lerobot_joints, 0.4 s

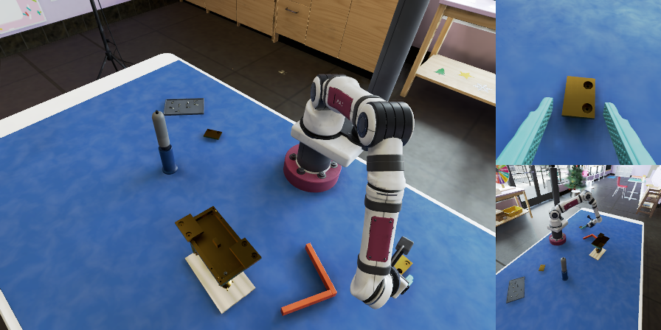R joints -45 61 90 16 81 2, 131 334 17, -73 10 -67, 14 99 0, 60. Camera 628 296 724, -51 -46 -73, -68 73 2
{"j1.pos": -45.0, "j2.pos": 60.7, "j3.pos": 90.2, "j4.pos": 16.0, "j5.pos": 81.3, "j6.pos": 1.6, "grip.pos": 75}

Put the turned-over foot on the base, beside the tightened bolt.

{"j1.pos": -54.0, "j2.pos": 46.4, "j3.pos": 105.4, "j4.pos": 19.2, "j5.pos": 55.8, "j6.pos": 19.6, "grip.pos": 75}
